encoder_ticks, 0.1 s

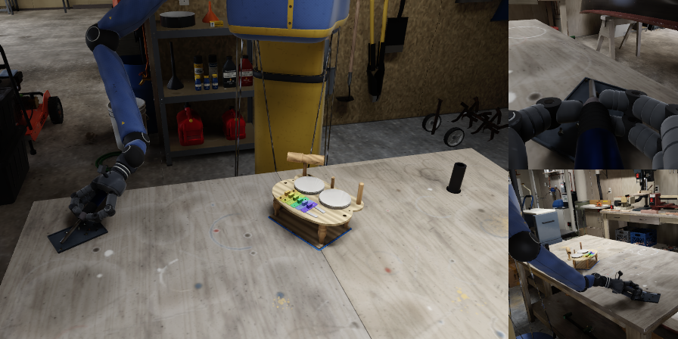R joints 30 50 -86 85 46 -36 157, 813 -438 43, 92 -17 -36, -19 -98 0, 14, tips 0 -21 157, 15 15 159, -15 16 160. Torso joints 943. Base. Camera 1640 344 793, -83 -24 -50, -28 96 0
2394,2613,1067,3017,2569,1638,3831,14,0,-21,157,15,15,159,-15,16,160,943,0,0,2048

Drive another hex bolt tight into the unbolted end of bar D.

2395,2614,1067,3018,2567,1637,3831,1,0,-5,149,15,1,152,-15,1,152,943,0,0,2048
